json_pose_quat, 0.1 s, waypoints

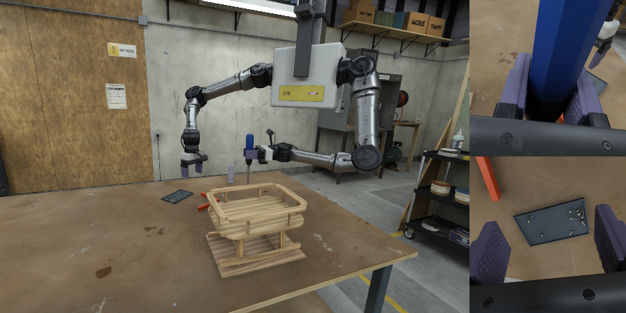R 391 -404 167, 1 0 -100, 100 -6 1, 80. L 311 -148 285, 67 -74 0, -74 -67 0, 32. Base. Camera 1157 301 519, -83 -50 -25, -52 85 3
{"right": {"position": [0.391, -0.404, 0.167], "rotation": [0.004, 0.728, 0.686, 0.005], "gripper": 0.080}, "left": {"position": [0.311, -0.148, 0.285], "rotation": [0.287, 0.648, -0.288, 0.645], "gripper": 0.032}, "base": [0.000, 0.000, 0.000]}

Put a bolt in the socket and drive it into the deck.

{"right": {"position": [0.383, -0.424, 0.126], "rotation": [0.051, 0.708, 0.703, -0.041]}, "left": {"position": [0.312, -0.148, 0.285], "rotation": [0.288, 0.647, -0.286, 0.646], "gripper": 0.020}, "base": [0.000, 0.000, 0.001]}
